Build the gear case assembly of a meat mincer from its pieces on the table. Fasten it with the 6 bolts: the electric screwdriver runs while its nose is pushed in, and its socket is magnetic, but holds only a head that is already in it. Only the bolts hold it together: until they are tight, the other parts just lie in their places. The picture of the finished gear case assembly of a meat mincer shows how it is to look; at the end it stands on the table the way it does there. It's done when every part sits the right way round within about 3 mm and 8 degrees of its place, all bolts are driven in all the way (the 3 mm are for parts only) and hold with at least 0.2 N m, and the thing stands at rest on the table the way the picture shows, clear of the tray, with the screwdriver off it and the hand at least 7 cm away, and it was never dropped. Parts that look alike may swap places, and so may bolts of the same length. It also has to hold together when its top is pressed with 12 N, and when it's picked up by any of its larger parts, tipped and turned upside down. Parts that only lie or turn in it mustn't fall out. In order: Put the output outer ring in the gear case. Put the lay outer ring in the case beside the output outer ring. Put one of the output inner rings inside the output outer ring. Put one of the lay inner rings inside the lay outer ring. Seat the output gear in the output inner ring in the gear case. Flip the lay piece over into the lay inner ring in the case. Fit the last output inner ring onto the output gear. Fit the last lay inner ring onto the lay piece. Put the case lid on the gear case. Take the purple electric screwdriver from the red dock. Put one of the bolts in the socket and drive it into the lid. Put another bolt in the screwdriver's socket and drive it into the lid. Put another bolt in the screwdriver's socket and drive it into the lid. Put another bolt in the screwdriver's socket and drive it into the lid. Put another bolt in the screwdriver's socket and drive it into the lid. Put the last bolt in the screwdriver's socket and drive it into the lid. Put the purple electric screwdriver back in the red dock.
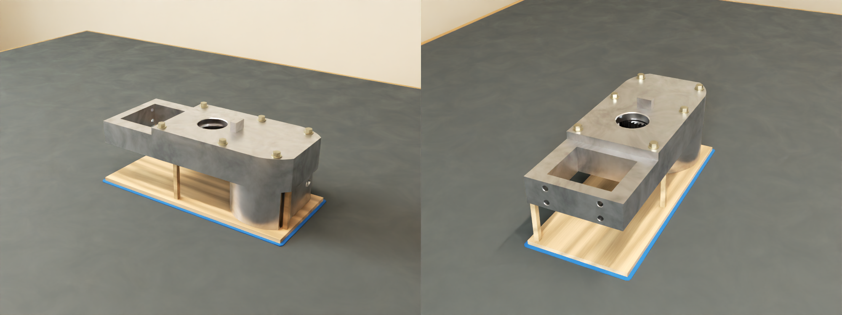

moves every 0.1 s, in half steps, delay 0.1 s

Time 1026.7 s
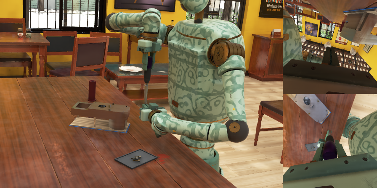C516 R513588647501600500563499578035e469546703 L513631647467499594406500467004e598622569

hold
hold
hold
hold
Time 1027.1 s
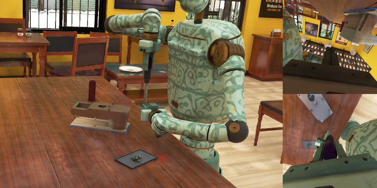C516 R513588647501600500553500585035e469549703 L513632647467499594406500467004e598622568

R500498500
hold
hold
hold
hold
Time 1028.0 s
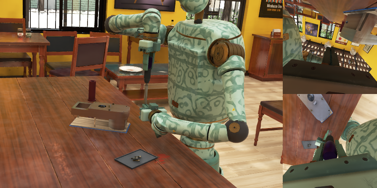C516 R513588647501600500554500584035e469549703 L513631647467499594406500467004e598622568

hold
hold
hold
hold
hold
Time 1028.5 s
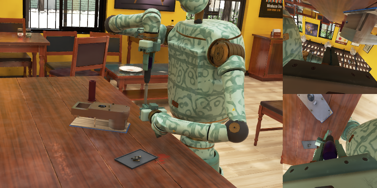C516 R513588647501600500554500584035e469549703 L513631647467499594406500467004e598622568

hold
hold
hold
hold
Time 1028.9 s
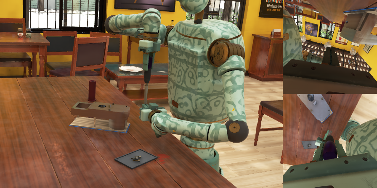C516 R513588647501600500554500584035e469549703 L513631647467499594406500467004e598622568

hold
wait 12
L501500502500500500514
hold
hold
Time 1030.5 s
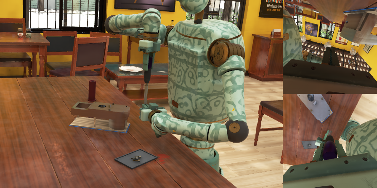C516 R513588647501600500554500584035e469549703 L513631647467499594406500467011e598622569

hold
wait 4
R501494502
R500488500
R500482500 L503500496
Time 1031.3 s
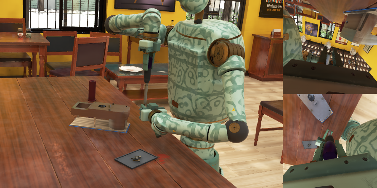C516 R513588647501600499554500584035e469549703 L513632647467499594406500467018e598622569

R501472502 L506498490
R500466504501504502500 L507498480
R497466506501512502500 L511498467498500501500
R490472510500524500500 L512500455493500504500
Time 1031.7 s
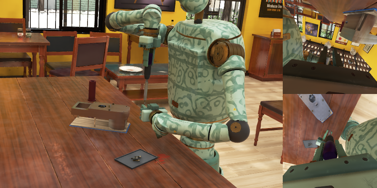C516 R513583647501600499554500584035e470544704 L514631645467499594406500467018e599622568

R482482517500538500500 L511498449484502509500e511466467
R478490523500548500500 L505498447476504515500
R475494525500554500500 L498500446466506521500
R475500525500558500500e498484542 L495502448457508526491
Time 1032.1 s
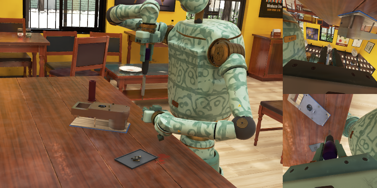C516 R510579650500600499574500567035e470537710 L516631634468507594406491468018e602615561

R473502526500558500500 L492502447452512528500
R474504528500558500500 L490504448451516527500
R474506528500560500500 L490506448451518527500
R474508528500560500500 L491510446451522527500
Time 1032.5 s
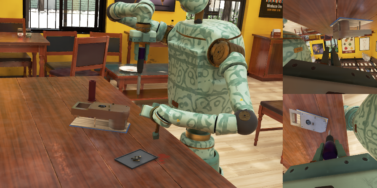C516 R504580655500600499595500531035e469534719 L514632623472532590408465484008e599607554

R473510526500560500500 L492514443453526526500
R475510525500560500500e501494536 L492516443453528523500
R477512524500558500500 L493516445454530520500e472474486
R479516525500556500500 L493516445454532520500
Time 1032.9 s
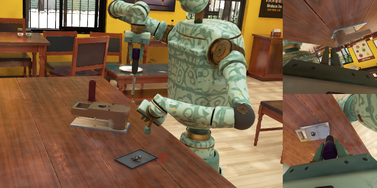C516 R498583661500600499599500487035e470532728 L512634611479558579416448515008e594601550

R478522523502554499500 L492520443457534517500
R480518518500548500500 L489514442457538517500
R490520515500534500500 L494518447458540514500
R494518510500522500500 L496520446460542510500
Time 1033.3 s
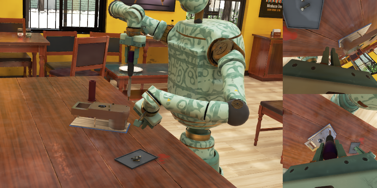C516 R493587665500600499587499450035e470532734 L510638600487578561432448552008e587597547

R497516504 L495522444460544506500
R498510501 L495522444462544505500
R501502502501500502500 L495520444464546501500
L496522446465546498500
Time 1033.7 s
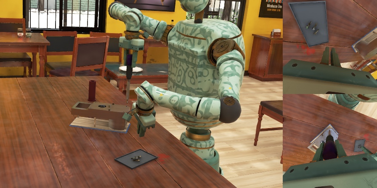C516 R492591666500600499581499442035e470534736 L509642588498592539457464583008e580596547

R503496501500500500500 L494524447466546496500
L495524448469546494500
R500498500 L494520455473542492500
L497518465477536492500
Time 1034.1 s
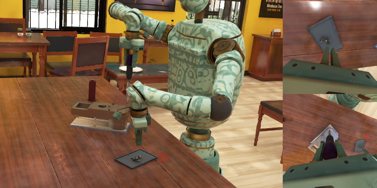C516 R492591667500600499581500441035e470533736 L508648577510598515488487598008e572595549

L498512476484524495500
L499506485491514496500
L502502495496506497500
hold
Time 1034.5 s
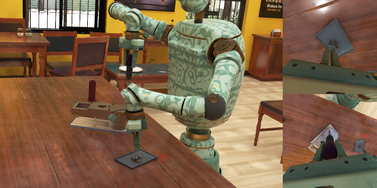C516 R492591666500600499581500441035e470533736 L507651571516599500507499600008e568595551

hold
hold
hold
hold
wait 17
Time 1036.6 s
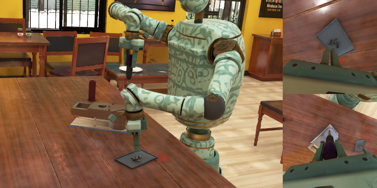C516 R492591666500600499581500441035e470533736 L507651571516599500507499600008e568595551

hold
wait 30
R502500499
R502506499
R500510500
